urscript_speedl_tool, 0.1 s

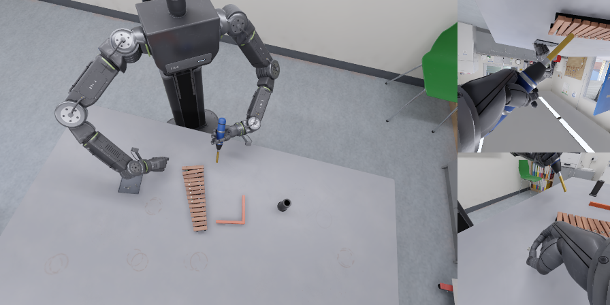R -272 1094 439, -7 82 56, 100 6 3, 0, tips 15 34 90, 16 44 92, 6 37 55, -8 35 49, -18 34 44. L -5 934 453, -45 -49 -75, 88 -40 -27, 0, tips 14 -48 101, 18 -59 104, 4 -34 103, -10 -49 102, -23 -48 90. Base. Camera 1137, 5 92 40, 100 -5 0

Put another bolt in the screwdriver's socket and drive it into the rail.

speedl(in_tool([0.035, -0.051, -0.058, -0.01, 0.32, 0.47]), a=5) # right
rq_move(255) # right
set_thumb([0.000, 0.000, 0.000]) # right
set_index([0.000, 0.000, 0.000]) # right
set_middle([0.000, 0.000, 0.000]) # right
set_ring([0.000, 0.000, 0.000]) # right
set_little([0.000, 0.000, 0.000]) # right
speedl(in_tool([-0.106, -0.191, 0.023, 0.22, -0.37, 0.15]), a=5) # left
rq_move(255) # left
set_thumb([0.000, 0.000, 0.000]) # left
set_index([0.000, 0.000, 0.000]) # left
set_middle([0.000, 0.000, 0.000]) # left
set_ring([0.000, 0.000, 0.000]) # left
set_little([0.000, 0.000, 0.000]) # left
set_base([0.000, 0.000, 0.00])
